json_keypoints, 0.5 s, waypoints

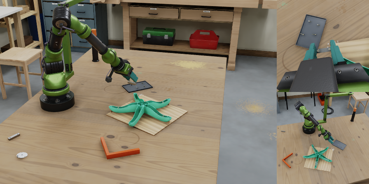R 337 194 97, 34 58 -74, 90 -43 7, 39. Camera 788 -1380 809, -23 87 -44, 97 25 -1
{"arm": {"points": [296.2, 124.2, 185.8, 310.5, 206.7, 95.0, 363.3, 181.3, 99.3]}}

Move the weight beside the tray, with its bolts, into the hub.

{"arm": {"points": [299.3, 80.7, 185.8, 345.6, 148.9, 94.3, 383.1, 108.8, 100.0]}}
